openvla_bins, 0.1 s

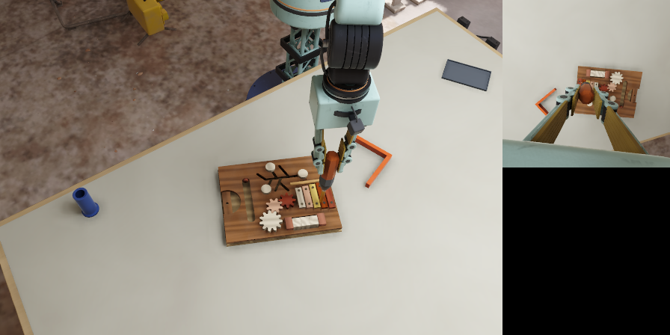R 186 -12 1046, 2 60 80, -100 8 -3, 33. Base. Camera 1103, -1 -55 -83

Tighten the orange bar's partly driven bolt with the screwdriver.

130 128 128 128 128 128 0 128 128 128
